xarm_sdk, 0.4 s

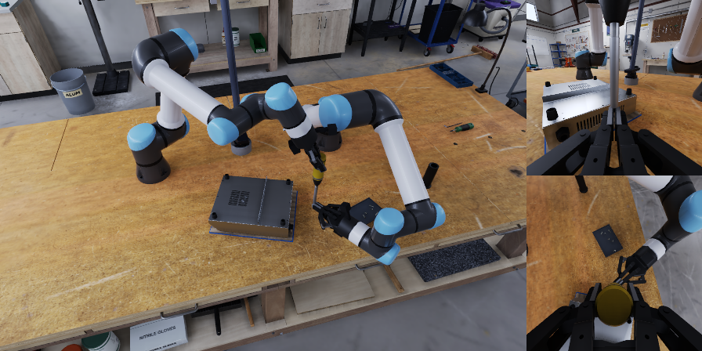R 517 172 313, 9 47 -88, 98 -20 0, 36. L 536 184 107, -85 -52 0, -52 85 0, 2. Camera 1235 -184 999, -71 17 -69, 25 97 -2
right.set_servo_cartesian([517.0, 171.9, 313.3, -179.9, -28.7, 78.7])
right.set_gripper_position(358)
left.set_servo_cartesian([535.7, 183.6, 106.9, 64.2, -89.7, -32.7])
left.set_gripper_position(17)

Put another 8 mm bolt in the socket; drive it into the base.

right.set_servo_cartesian([517.4, 172.3, 316.3, -179.7, -28.7, 78.6])
right.set_gripper_position(261)
left.set_servo_cartesian([535.7, 183.7, 108.3, 27.3, -89.4, 4.1])
left.set_gripper_position(0)
